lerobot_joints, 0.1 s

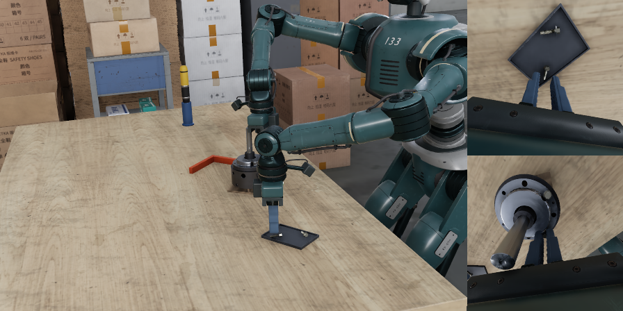R joints 108 23 -121 100 -75 63 106, 438 -80 103, -2 2 -100, -60 -80 0, 7. L joints 80 44 -97 84 -96 76 -157, 517 252 36, 0 -1 -100, 31 95 0, 20. Torso joints 345. Base. Camera 886 1498 660, -21 -92 -32, -97 24 -6
{"right_j1.pos": 107.6, "right_j2.pos": 22.5, "right_j3.pos": -121.2, "right_j4.pos": 100.2, "right_j5.pos": -75.2, "right_j6.pos": 63.5, "right_j7.pos": 106.1, "right_grip.pos": 7, "left_j1.pos": 80.4, "left_j2.pos": 44.0, "left_j3.pos": -96.6, "left_j4.pos": 84.0, "left_j5.pos": -95.5, "left_j6.pos": 75.9, "left_j7.pos": -157.0, "left_grip.pos": 18, "t1.pos": 344.7, "forward.pos": 0.0, "left.pos": 0.0, "turn_left.pos": 0.0}

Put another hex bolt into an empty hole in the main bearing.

{"right_j1.pos": 107.5, "right_j2.pos": 22.5, "right_j3.pos": -121.2, "right_j4.pos": 100.2, "right_j5.pos": -75.2, "right_j6.pos": 63.5, "right_j7.pos": 106.1, "right_grip.pos": 0, "left_j1.pos": 80.4, "left_j2.pos": 44.0, "left_j3.pos": -96.6, "left_j4.pos": 84.0, "left_j5.pos": -95.5, "left_j6.pos": 75.9, "left_j7.pos": -157.0, "left_grip.pos": 18, "t1.pos": 344.7, "forward.pos": 0.0, "left.pos": 0.0, "turn_left.pos": 0.0}
